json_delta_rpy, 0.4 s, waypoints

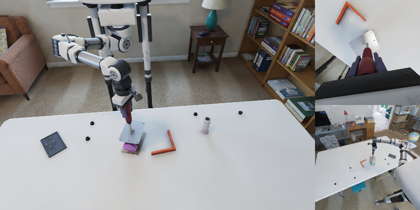R 737 39 256, 0 0 -100, 86 -50 0, 37. Base. Camera 1331 127 851, -72 6 -69, 9 100 -1

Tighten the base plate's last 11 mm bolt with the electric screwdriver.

{"arm": {"position": {"x": 0.0, "y": 0.0, "z": -3.8}, "rotation": {"roll": 0.0, "pitch": -0.1, "yaw": -0.1}, "grip": 0.00}, "base": {"forward": 0.1, "left": -0.3, "turn_left": 0.0}}
